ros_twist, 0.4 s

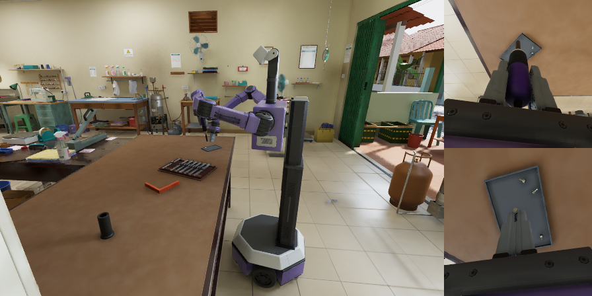R 523 -243 67, 17 24 -96, 79 -61 -1, 2. L 515 -69 247, -1 -35 -94, 100 -9 2, 31. Base. Camera -65 1325 581, 29 -90 -33, -95 -30 0

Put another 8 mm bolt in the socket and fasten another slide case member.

right_twist: {linear: {x: 0.007, y: -0.005, z: 0.009}, angular: {x: 0.41, y: -0.15, z: 1.09}}
right_gripper: {position: 0.000}
left_twist: {linear: {x: 0.005, y: -0.146, z: -0.027}, angular: {x: -0.14, y: 0.02, z: 0.05}}
left_gripper: {position: 0.000}
cmd_vel: {linear: {x: 0.000, y: 0.000}, angular: {z: 0.000}}
